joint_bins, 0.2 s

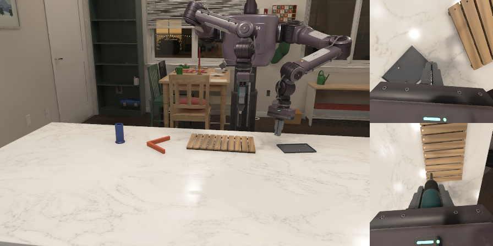R joints 107 11 -115 81 -71 20 70, 527 -37 997, 0 0 -100, -100 0 0, 33. L joints 75 39 -101 96 -64 -16 -70, 467 138 833, 9 -7 -99, -58 -82 1, 2. Torso joints 776. Base. Camera 1772 -85 1273, -94 -15 -30, -16 99 0

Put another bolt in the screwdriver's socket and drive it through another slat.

128 128 128 128 128 128 128 0 118 151 122 149 201 120 65 8 129 128 128 128
